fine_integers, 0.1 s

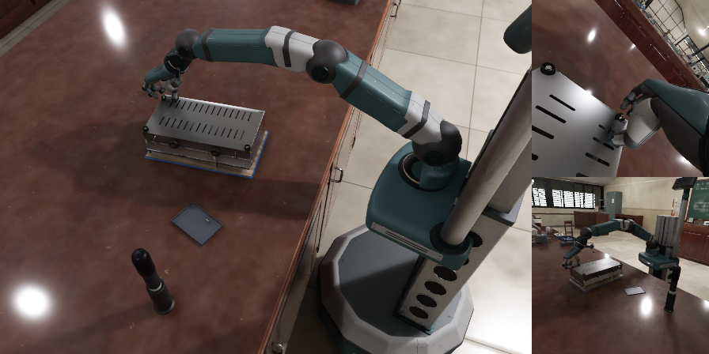R 806 177 90, 0 0 -100, 98 21 0, 15, tips 17 26 106, 17 68 108, 6 44 74. Base. Camera 13 847 944, 34 -53 -78, -84 -53 -1
80602,17694,8996,-19729,-24442,4,1509,1670,2585,10642,1739,6785,10794,645,4402,7379,0,0,0

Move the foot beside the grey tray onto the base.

80607,17696,8987,-19751,-24441,19,985,1770,3085,10642,1739,6285,10794,643,4403,7391,-4,1,3
